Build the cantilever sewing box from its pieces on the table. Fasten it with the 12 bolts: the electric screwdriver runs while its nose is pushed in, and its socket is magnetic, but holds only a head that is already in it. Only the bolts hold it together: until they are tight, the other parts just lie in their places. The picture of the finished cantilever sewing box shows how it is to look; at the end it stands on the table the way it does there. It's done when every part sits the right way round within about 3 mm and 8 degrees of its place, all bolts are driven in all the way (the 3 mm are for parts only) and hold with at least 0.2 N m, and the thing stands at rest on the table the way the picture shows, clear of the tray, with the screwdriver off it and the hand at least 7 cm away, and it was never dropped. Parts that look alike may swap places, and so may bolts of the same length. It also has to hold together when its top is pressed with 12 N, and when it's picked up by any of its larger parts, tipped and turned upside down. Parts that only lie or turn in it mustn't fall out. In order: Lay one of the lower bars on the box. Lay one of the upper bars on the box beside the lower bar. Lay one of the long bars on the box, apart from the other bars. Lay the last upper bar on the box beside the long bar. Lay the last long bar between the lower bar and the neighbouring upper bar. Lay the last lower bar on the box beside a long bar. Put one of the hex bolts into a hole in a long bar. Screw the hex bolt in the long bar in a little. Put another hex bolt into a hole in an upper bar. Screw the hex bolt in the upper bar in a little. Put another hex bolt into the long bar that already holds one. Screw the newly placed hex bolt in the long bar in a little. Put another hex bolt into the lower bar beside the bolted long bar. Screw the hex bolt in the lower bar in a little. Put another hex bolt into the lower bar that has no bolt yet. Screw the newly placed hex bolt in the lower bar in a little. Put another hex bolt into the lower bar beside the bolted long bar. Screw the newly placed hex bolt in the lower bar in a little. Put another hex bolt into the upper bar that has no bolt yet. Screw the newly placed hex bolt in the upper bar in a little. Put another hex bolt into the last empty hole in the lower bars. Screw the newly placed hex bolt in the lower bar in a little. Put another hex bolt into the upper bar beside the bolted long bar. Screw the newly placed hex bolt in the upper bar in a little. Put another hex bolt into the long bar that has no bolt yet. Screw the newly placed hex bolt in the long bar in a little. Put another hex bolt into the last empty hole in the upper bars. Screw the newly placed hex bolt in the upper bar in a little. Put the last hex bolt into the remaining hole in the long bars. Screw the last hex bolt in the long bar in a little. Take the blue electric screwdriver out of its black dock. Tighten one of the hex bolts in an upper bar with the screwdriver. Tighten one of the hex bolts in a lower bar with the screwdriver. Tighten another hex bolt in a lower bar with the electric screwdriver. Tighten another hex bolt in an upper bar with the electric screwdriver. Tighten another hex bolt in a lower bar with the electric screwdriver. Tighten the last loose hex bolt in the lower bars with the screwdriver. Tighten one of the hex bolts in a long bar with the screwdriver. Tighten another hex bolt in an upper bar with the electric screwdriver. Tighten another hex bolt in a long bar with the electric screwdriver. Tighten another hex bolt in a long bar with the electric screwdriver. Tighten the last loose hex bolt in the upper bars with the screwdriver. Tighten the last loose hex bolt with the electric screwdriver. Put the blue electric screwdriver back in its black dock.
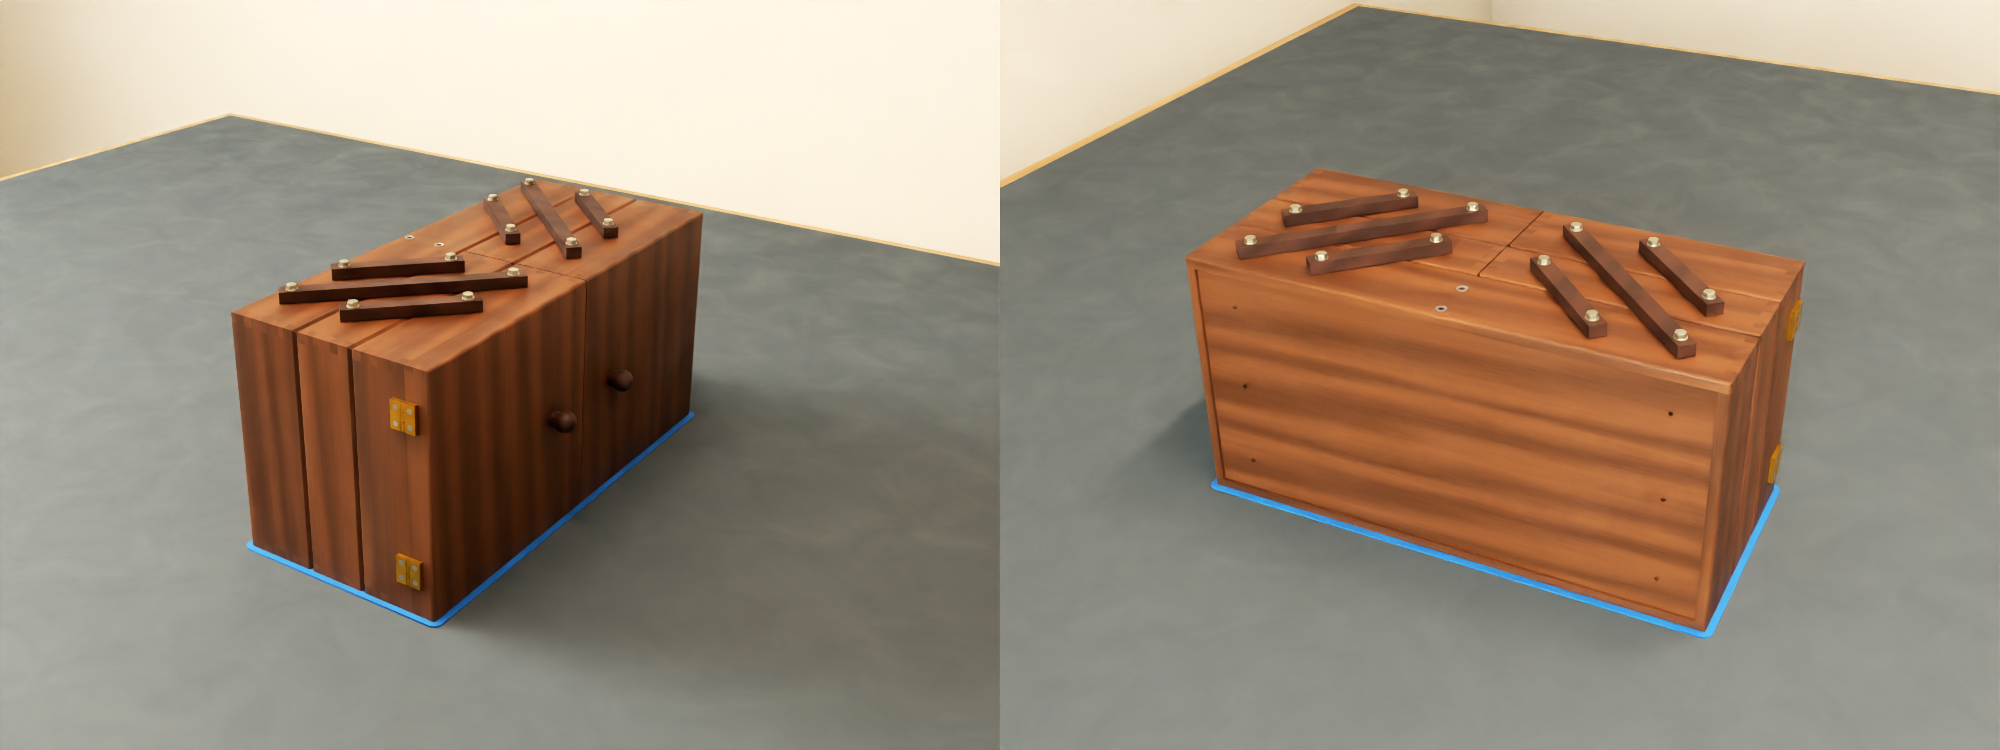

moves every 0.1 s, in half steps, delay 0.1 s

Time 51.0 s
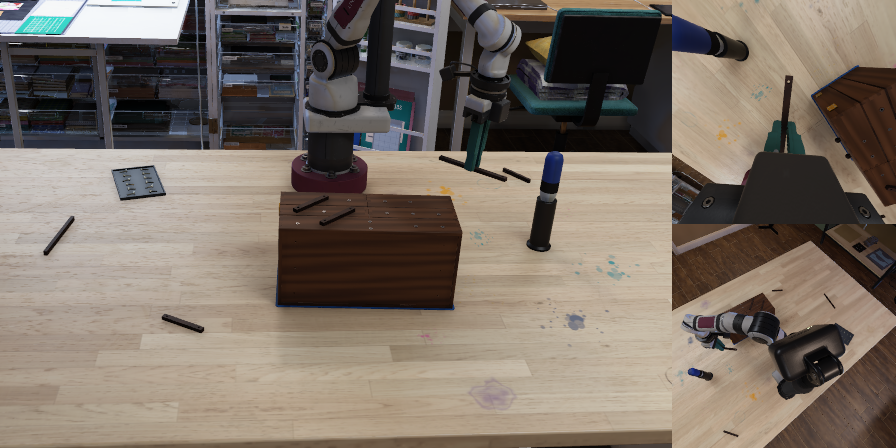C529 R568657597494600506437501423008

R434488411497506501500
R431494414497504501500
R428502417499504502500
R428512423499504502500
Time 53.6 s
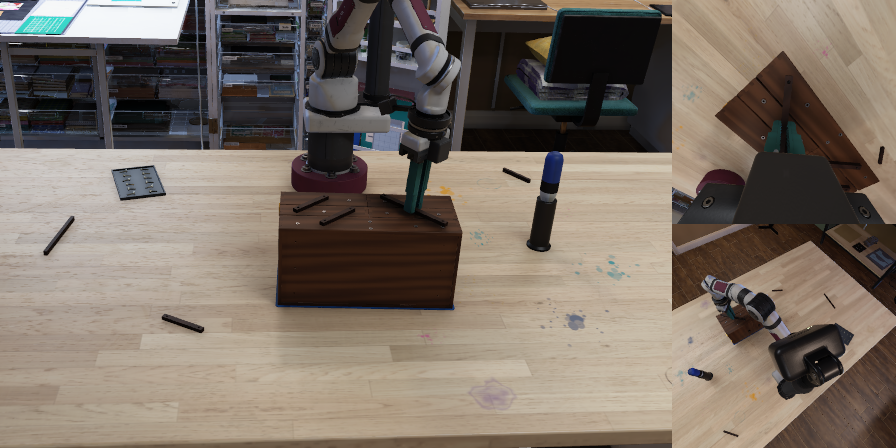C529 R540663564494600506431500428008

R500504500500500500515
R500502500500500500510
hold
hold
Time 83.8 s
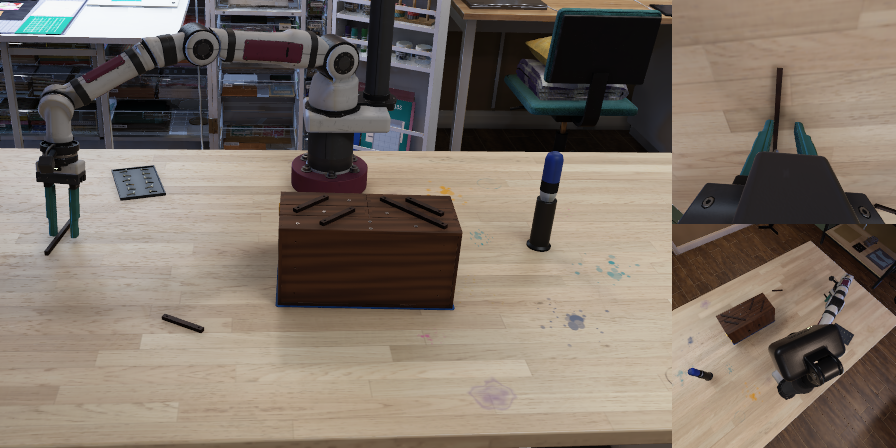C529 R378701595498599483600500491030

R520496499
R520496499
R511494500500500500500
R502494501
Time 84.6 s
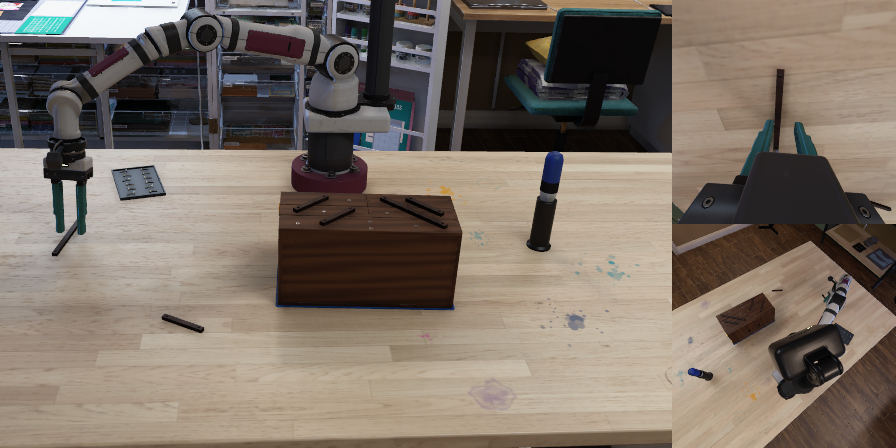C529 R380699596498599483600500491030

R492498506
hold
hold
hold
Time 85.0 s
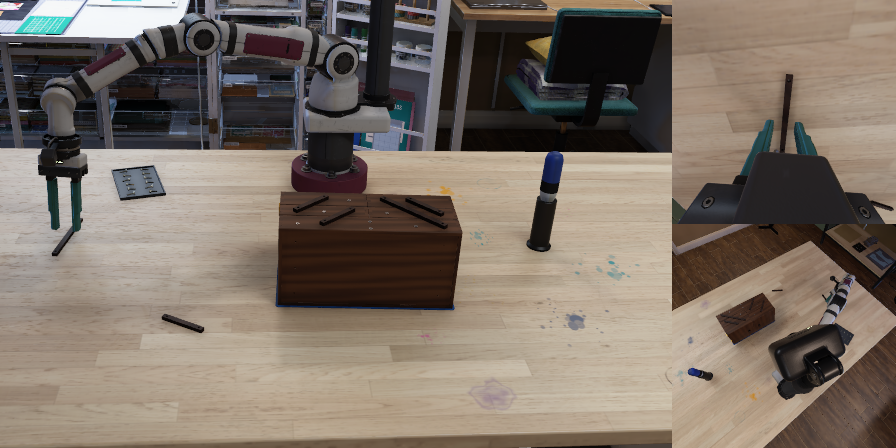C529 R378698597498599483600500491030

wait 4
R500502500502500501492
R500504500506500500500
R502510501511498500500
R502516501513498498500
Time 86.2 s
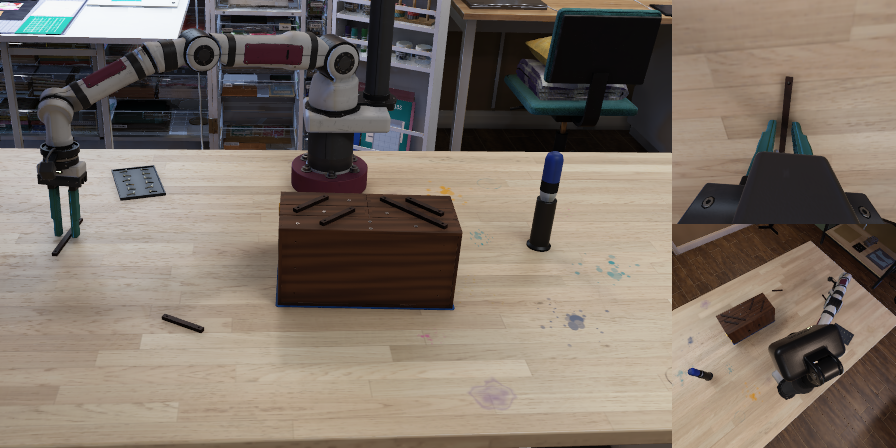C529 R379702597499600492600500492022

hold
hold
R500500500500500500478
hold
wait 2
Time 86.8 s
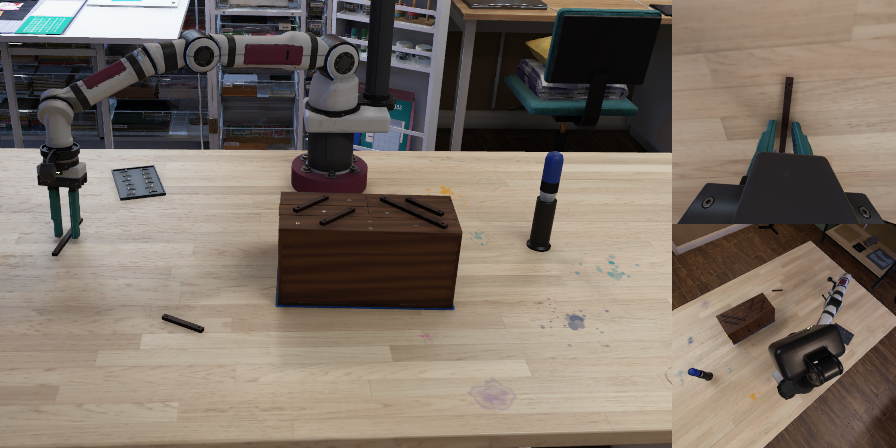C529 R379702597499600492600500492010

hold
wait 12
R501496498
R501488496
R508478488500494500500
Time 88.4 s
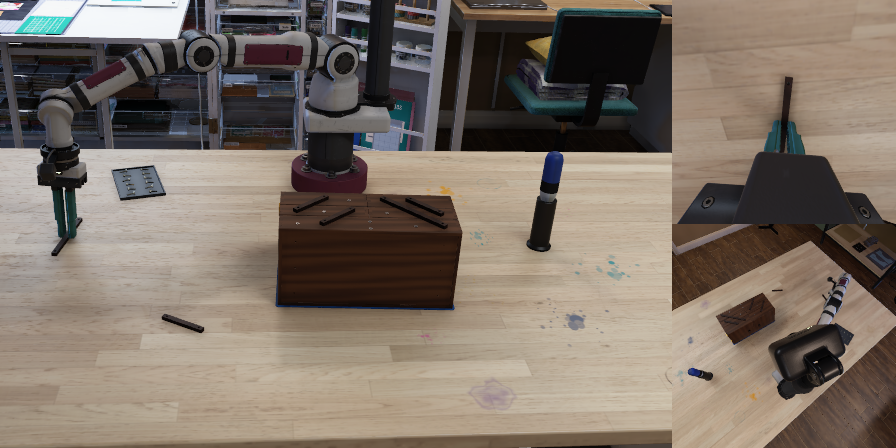C529 R379702597499600492600500492008

R519468477500486500500
R533460461500476500500
R547452447500466500500
R558450438502460501500
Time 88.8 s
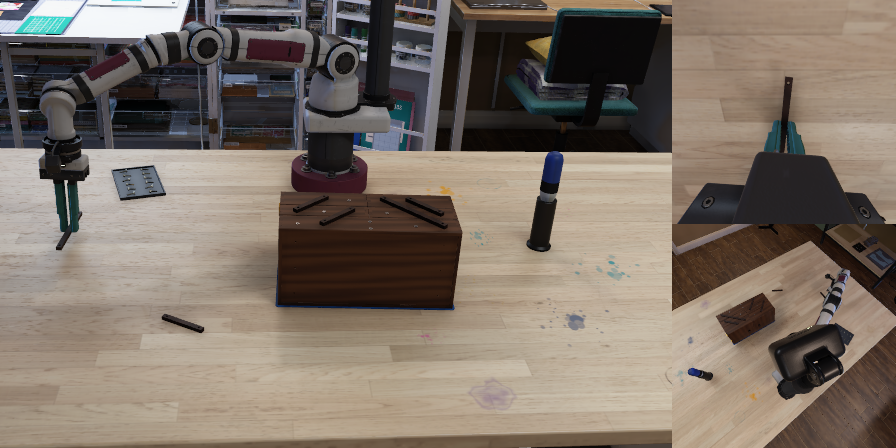C529 R384694591499600492600501505008

R566452434503456499500
R570450434501454498500
R573448439501452498500
R575448444501452498500
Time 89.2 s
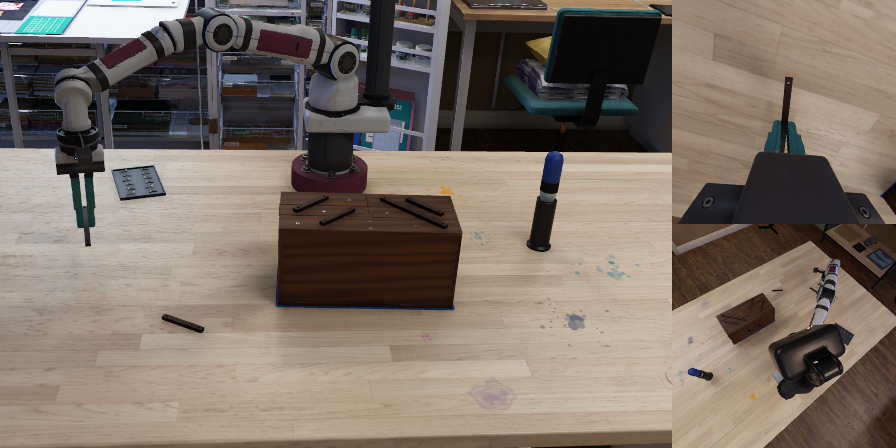C529 R396685579501600493594501533008

R580452448501452498500
R583454451501452498500
R589454453501452498500
R592456456501450498500
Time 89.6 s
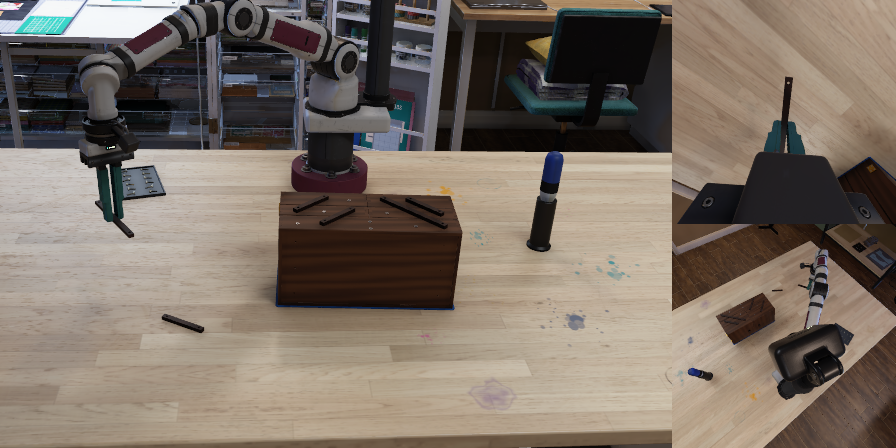C529 R413675567503600495577501564008

R593458459501450498500
R596458464501450498500
R598458469501448498500
R601462474501448496500
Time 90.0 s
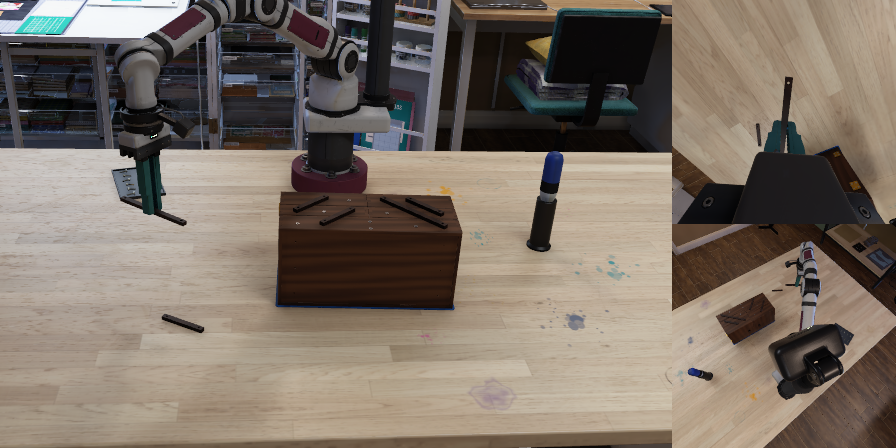C529 R435664558504600497545501589008

R602466481501448496500
R604472488501446498500
R606476493501444498500
R609482499501444496500
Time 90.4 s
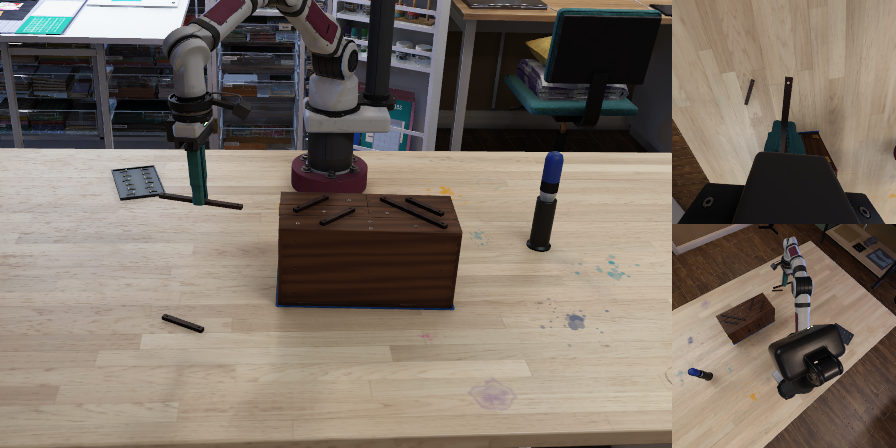C529 R457657554505600499507500600008

R611486504501442496500
R609492511501442496500
R607496517501442496500
R603504522501442496500
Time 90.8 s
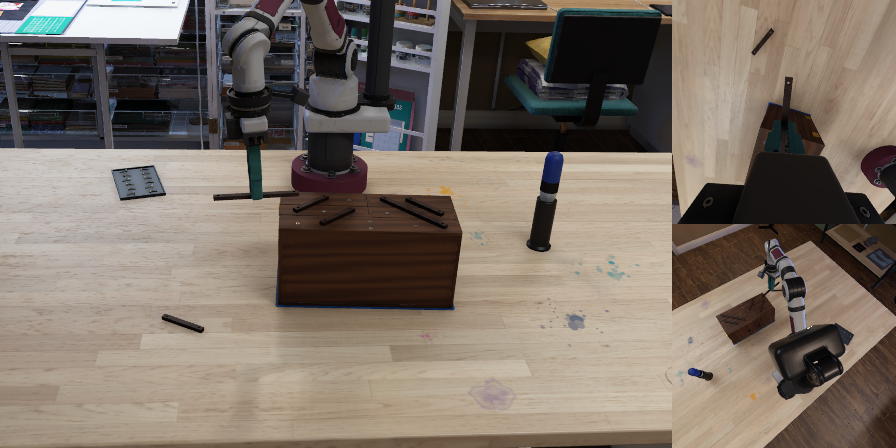C529 R477655555506600502470500595008

R596512524501444496500
R580518525501452496500
R562522522503464497500
R539518516501478498500
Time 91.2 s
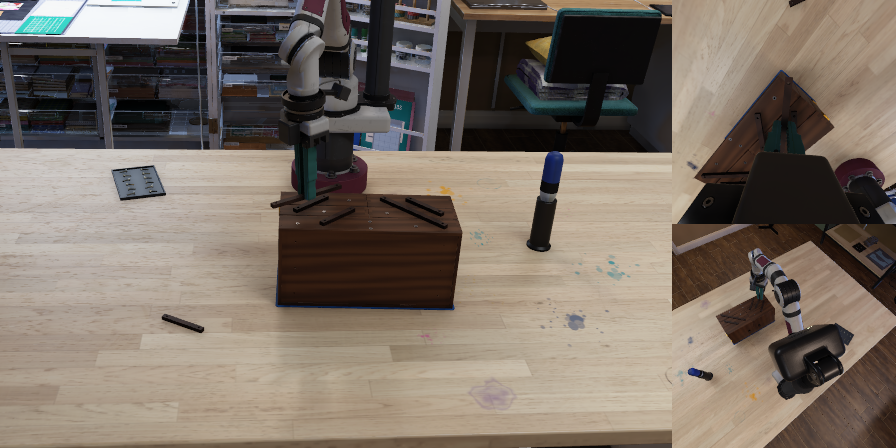C529 R499657561506600505433500574008

R518514509501488498500
R508508503
hold
R500500500
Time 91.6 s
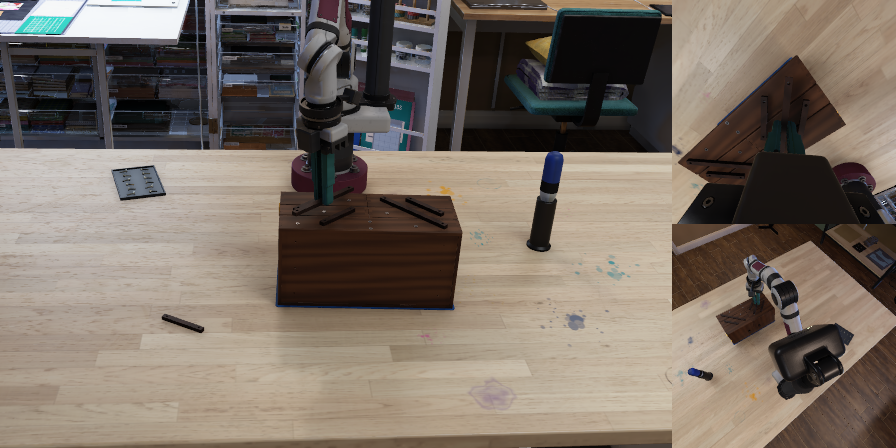C529 R503660563506600506427500569008

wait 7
R500502500
R500506500
R500512500
R500514500
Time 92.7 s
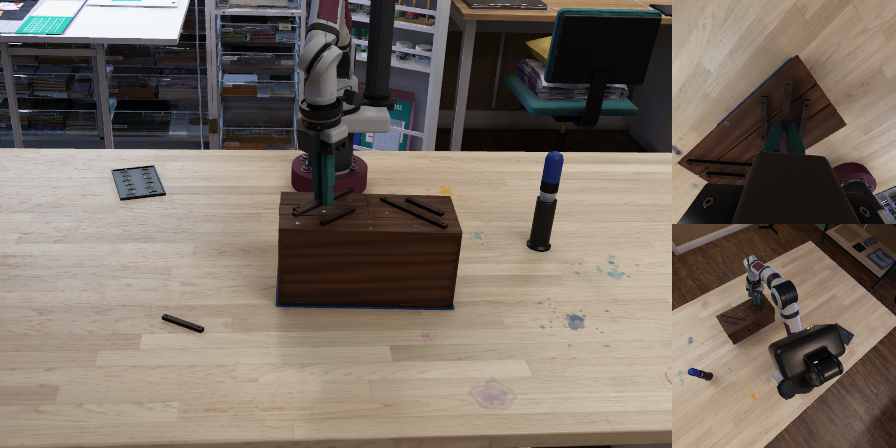C529 R502660563506600506427500569008

R500514500
R498512499
R498510499
R500506500500500500514
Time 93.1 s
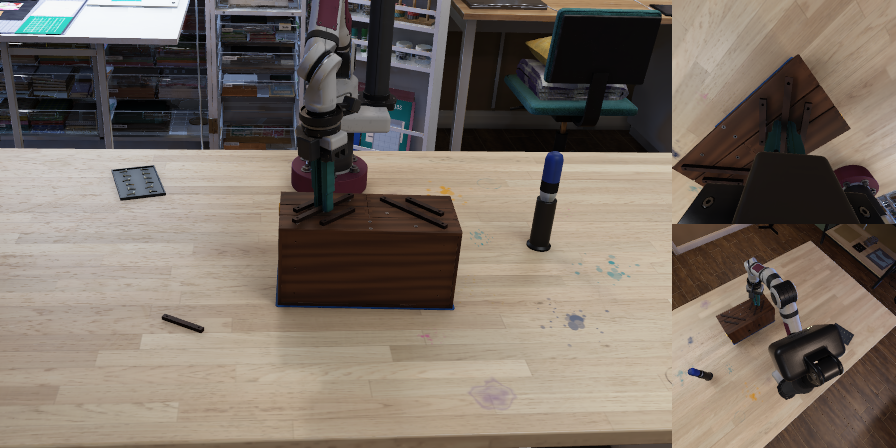C529 R502663563506600506427500569008

R502502501500500500510
hold
hold
hold
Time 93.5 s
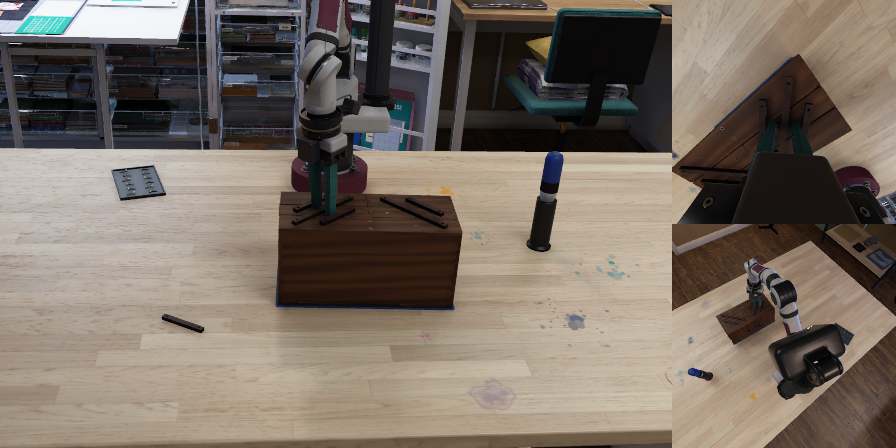C529 R503664563506600506427500569022

hold
hold
hold
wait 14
R499498497500500500505
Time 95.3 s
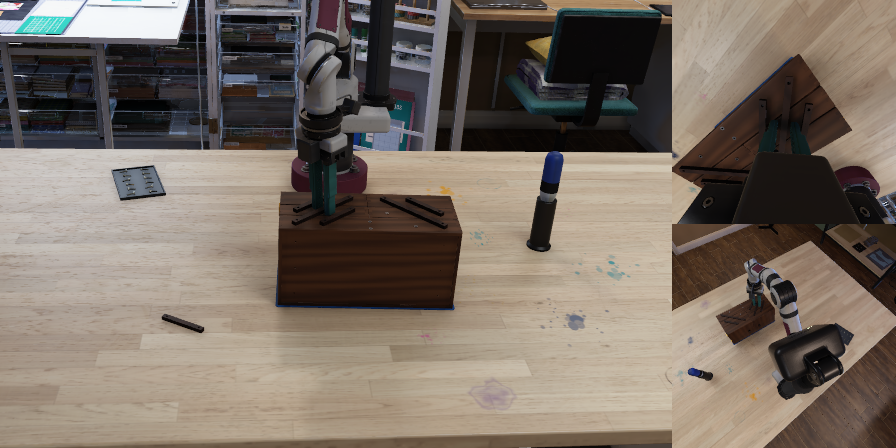C529 R503664563506600506427500569018

R497492497499502502500
R491486490499508502500
R479478476497516501500
R464474457497528503505
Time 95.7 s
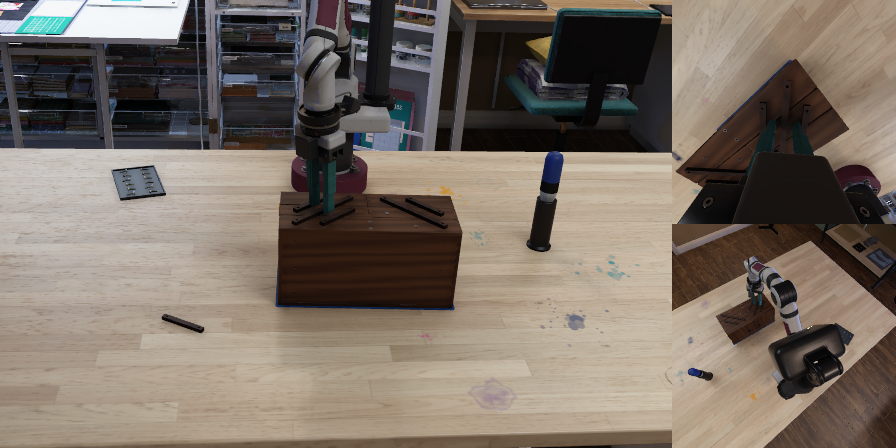C529 R500661560506600505432500573023

R450472444494540504500
R434478436494550504504
R422488434492556506500
R414504437492558506500
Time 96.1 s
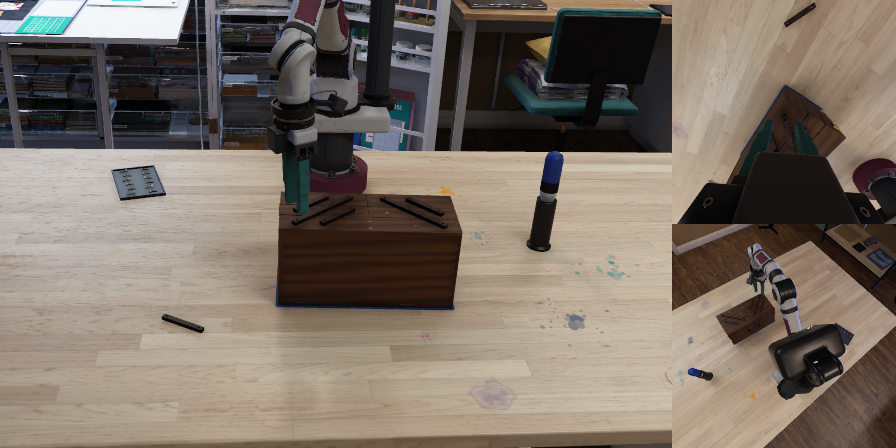C529 R487657547504600500460501592032

R408520442492558506500
R408536448490556505500
R412550456490554505500
R415564463490552505505
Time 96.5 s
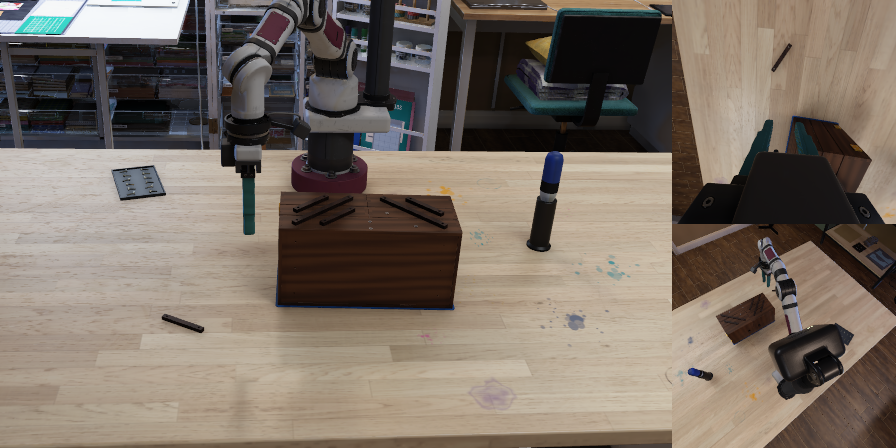C529 R468664536500600494501506600032

R421574472490548505500
R426580480490542503500
R433584485492538504497
R443580488493532502500
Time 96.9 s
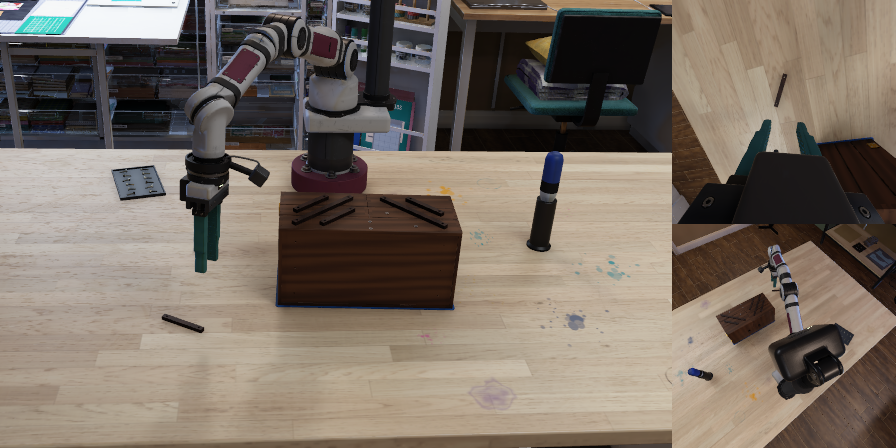C529 R453680532496599490532511594037

R458570493493524502500
R472554496495516502500
R486534497
R494518498499504502500
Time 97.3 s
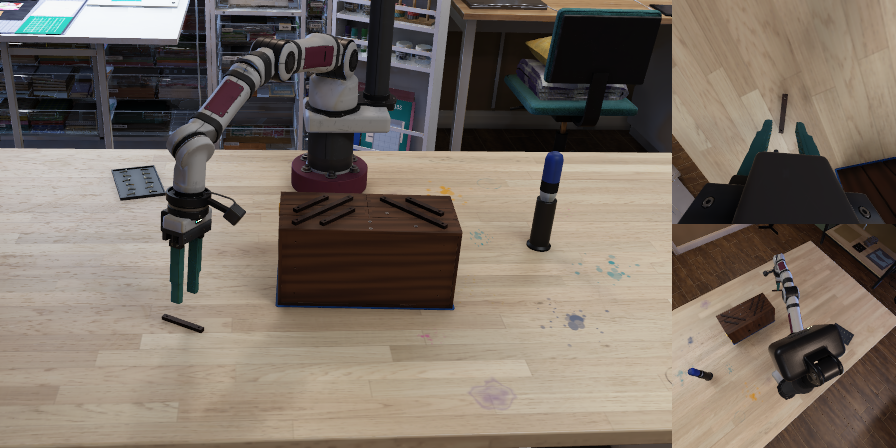C529 R446692531494599488543513589034

hold
hold
hold
hold
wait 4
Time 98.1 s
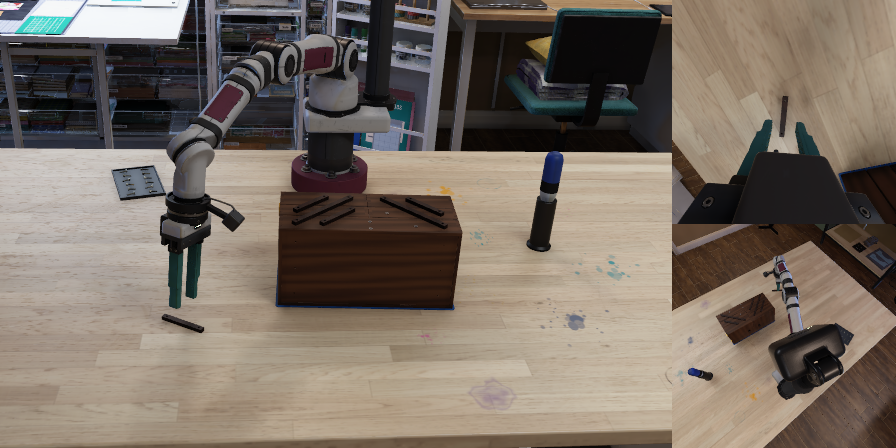C529 R446692531493599488544514589034

hold
R499502497500500500488
R499510497
R498520495
R498528493
R498532493
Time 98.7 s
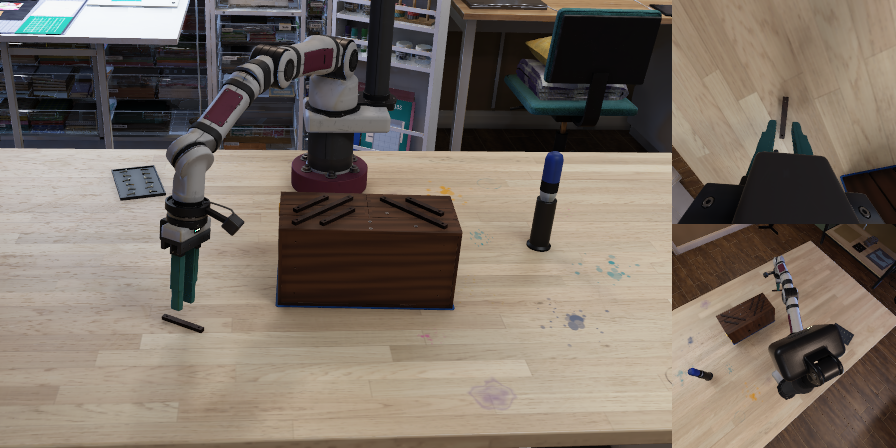C529 R446695530493599488544514589022

R499530496498500499500
R501524498
R501516498
R501508498
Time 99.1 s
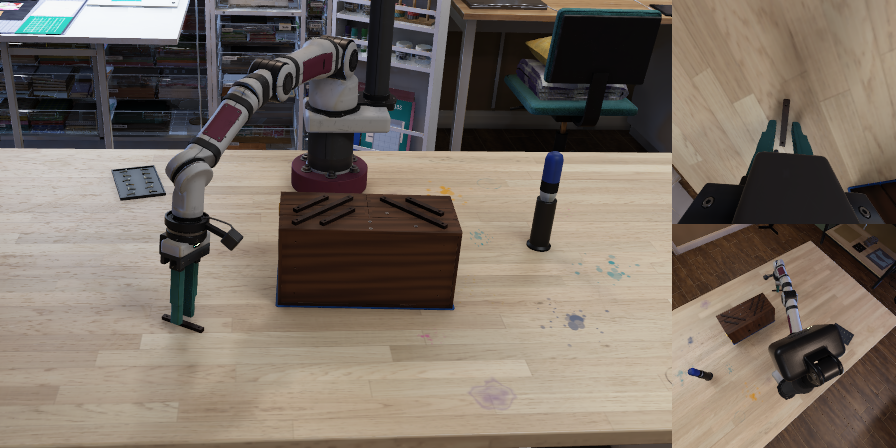C529 R446701529494599488544514589022

hold
R500500500
R500500500500500500478
hold
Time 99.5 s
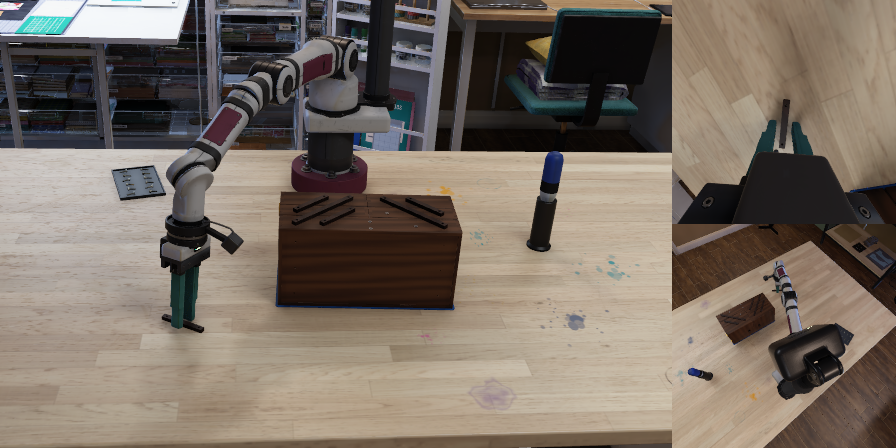C529 R446702529493599487544514589022

hold
hold
hold
hold
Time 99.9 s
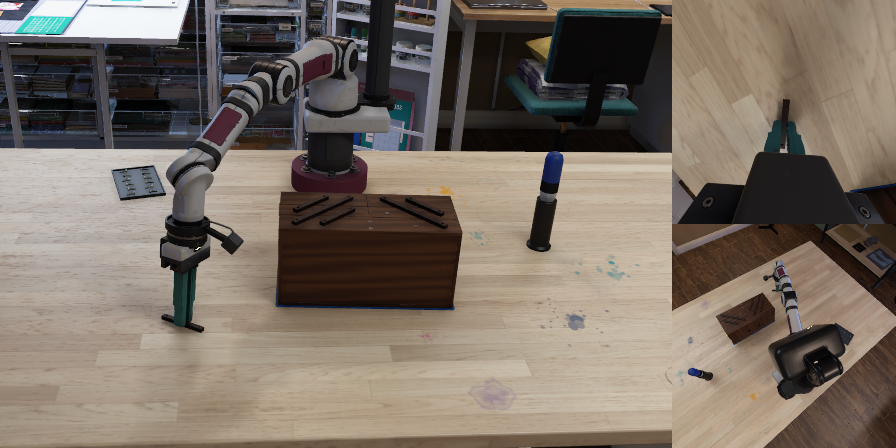C529 R446702529493599488544514589008

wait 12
R500496500
R500490500
R509478499
R521462495500502500500
R537448492501504498500
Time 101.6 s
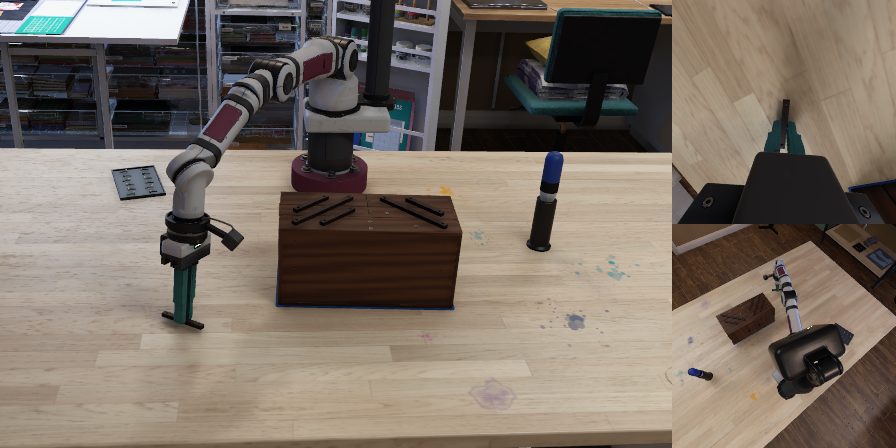C529 R447699529493599487544514589008

R554438492503504497500
R568432493504504495500
R577432498502506494500
R583432500502508494500
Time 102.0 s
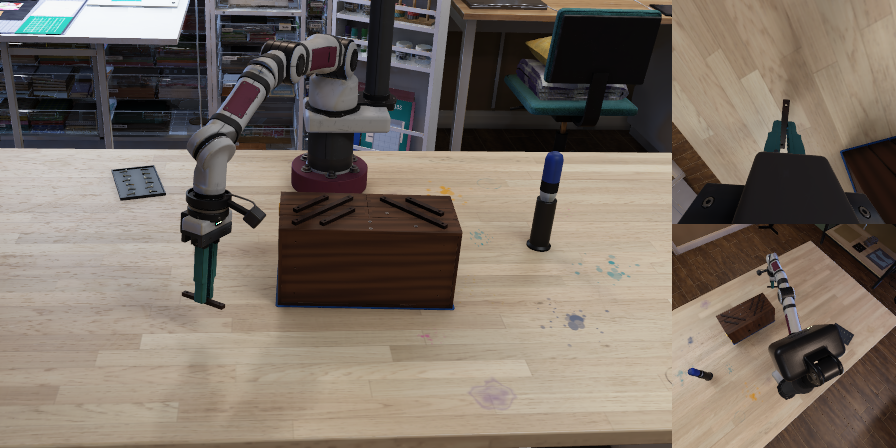C529 R459685527495599489547513587008

R586432503504508495500
R587434508504508495500
R590438511504508495500
R590442515504508495500
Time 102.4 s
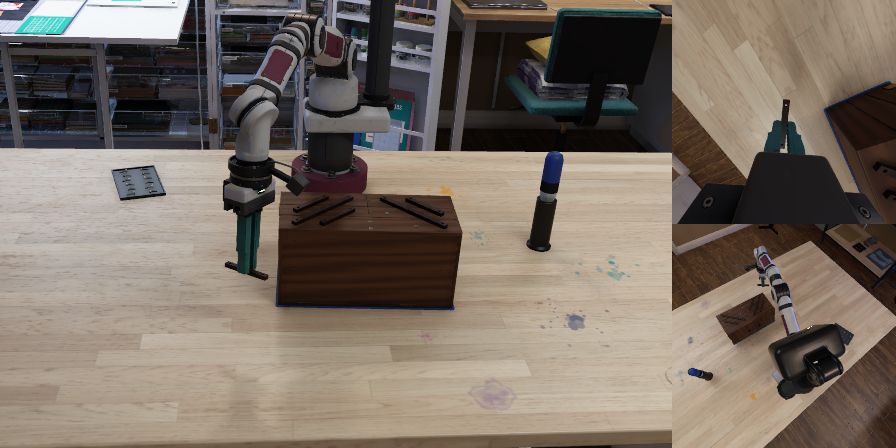C529 R477671528497599490553510584008

R591446520506506496500
R591450526506508496500
R593454531506508496500
R593462537506508496500
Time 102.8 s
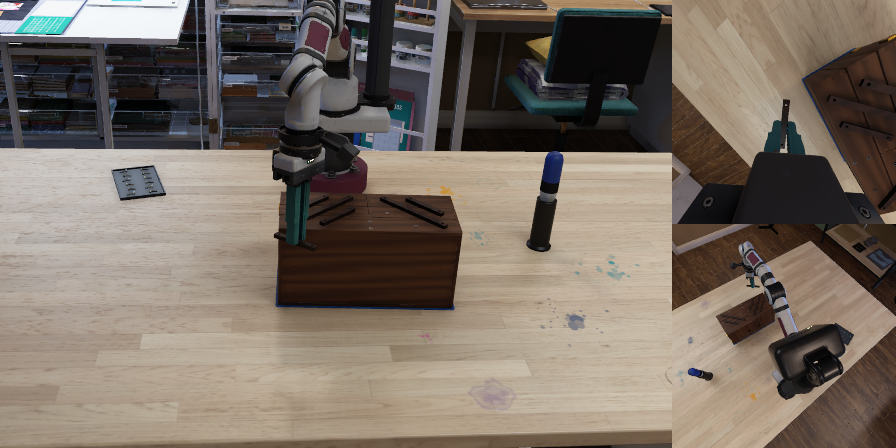C529 R496659532498600493558507581008

R595468544505510498500
R594478551505510498500
R592488558508510496500
R586500563508510496500
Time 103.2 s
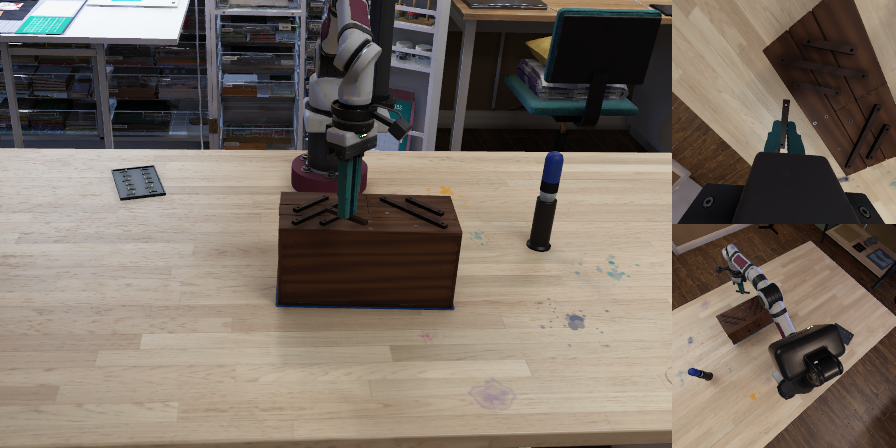C529 R516653542499600495563504577008

R578510562507508498500
R565518555504508499500
R551524548504506499500
R533522533
